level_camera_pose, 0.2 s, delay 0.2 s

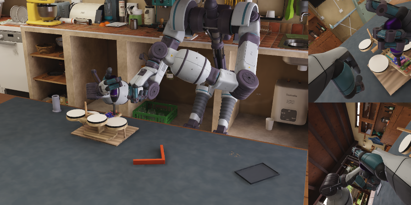R -128 522 1637, 93 -35 -9, -14 -12 -98, 0, tips 90 115 98, 31 48 96, 8 39 78. L -69 612 1554, 0 100 0, 62 0 79, 0, tips 24 -44 134, 27 -72 135, 9 -54 93. Base. Camera 1547, 0 37 93, 100 0 0
R468631659593465491486488402000t500500500i500500500m500500500 L483653638500600500562500579000t500500500i500500500m500500500 B500500500

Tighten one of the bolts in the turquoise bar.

R468630659594467490485488402000t493503501i500499494m500502495 Lt500500499i500501500
